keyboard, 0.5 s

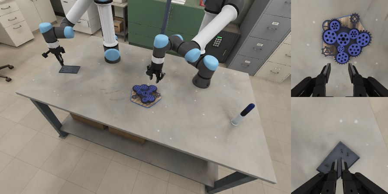R -625 716 955, 0 100 0, -65 0 76, 7. L 110 644 744, -1 100 0, -78 -1 63, 45. Camera 796, 6 75 66, 100 -7 0

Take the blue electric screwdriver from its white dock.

R> a7 f28 w4 e9 L> d74 r80 s32 q12 l1
